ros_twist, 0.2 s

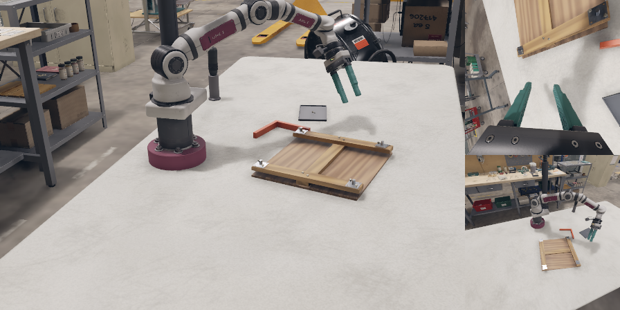R 459 327 879, 44 -41 -80, -71 39 -59, 46. Camera 624 -1317 1419, -30 86 -41, 95 31 -4

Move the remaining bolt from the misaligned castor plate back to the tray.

twist: {linear: {x: 0.069, y: -0.080, z: 0.007}, angular: {x: 0.46, y: -0.21, z: -0.91}}
gripper: {position: 0.046}
